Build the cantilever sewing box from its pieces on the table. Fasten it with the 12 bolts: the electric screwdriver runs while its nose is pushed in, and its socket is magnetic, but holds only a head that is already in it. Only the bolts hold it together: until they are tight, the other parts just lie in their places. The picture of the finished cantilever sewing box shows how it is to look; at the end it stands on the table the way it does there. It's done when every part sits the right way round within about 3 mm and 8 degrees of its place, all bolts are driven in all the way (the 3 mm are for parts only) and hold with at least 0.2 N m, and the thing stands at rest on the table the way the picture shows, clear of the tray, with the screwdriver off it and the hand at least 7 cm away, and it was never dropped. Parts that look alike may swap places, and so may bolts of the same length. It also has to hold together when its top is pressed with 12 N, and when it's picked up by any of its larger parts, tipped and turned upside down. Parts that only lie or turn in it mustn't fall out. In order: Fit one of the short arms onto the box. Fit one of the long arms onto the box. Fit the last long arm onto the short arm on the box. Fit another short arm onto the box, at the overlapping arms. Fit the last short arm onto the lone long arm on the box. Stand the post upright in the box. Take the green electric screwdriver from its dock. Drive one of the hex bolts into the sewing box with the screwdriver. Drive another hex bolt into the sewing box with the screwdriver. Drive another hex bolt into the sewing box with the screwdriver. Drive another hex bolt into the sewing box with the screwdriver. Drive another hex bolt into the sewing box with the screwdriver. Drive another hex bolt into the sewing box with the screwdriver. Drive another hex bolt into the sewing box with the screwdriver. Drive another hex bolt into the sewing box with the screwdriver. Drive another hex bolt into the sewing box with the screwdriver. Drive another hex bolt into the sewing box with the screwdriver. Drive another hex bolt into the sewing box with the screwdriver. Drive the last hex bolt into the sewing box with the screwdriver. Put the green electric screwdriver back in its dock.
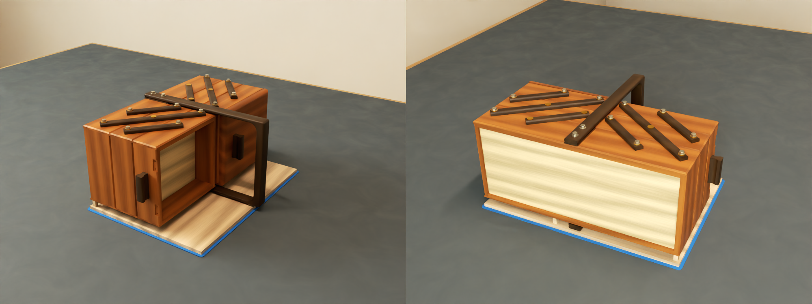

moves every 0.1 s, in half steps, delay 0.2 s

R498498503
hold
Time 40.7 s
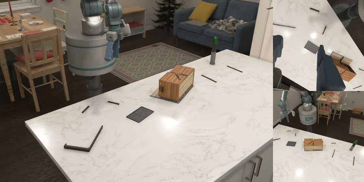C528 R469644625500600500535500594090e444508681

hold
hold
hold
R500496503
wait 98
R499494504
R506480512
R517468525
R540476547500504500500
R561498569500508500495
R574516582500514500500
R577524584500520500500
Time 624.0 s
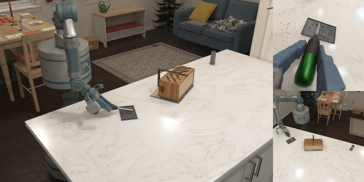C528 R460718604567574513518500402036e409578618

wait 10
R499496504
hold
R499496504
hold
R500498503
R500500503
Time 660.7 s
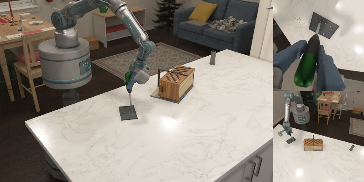C528 R488685610455589489531504405036e457567660

R502504507
hold
hold
hold
hold
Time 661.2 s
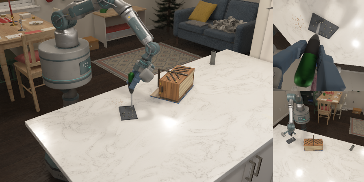C528 R490687613452586484532501405036e459569661

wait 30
R499496502
R502500497
R504506491
R504512488
R504514488
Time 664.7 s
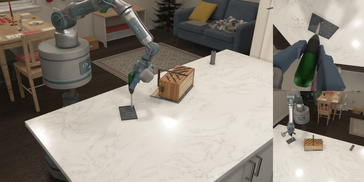C528 R490688612452586484532501405036e459570661

R502514494
R500510500498500499500
hold
hold
hold
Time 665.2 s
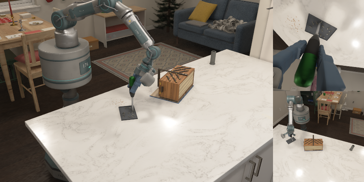C528 R491692610452586484532500405036e460574659

hold
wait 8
R499498502
R499498502500494500500
R497498500500486500500
R497498500500476500500
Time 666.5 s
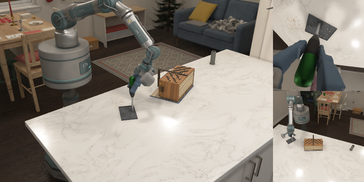C528 R491692610452586483533500406036e460574659

R496498499499468502500
R498498499499464502500
R500498500500464500500
R500498500500466500500
R497498500500470500500
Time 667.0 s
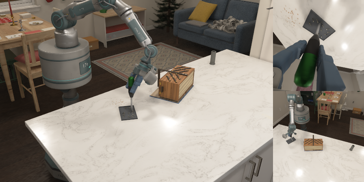C528 R491692609458586471557500418036e460569662

R497498500500482500500
hold
R495488496504502498500
R490478490508504496500
R479478477517508490500
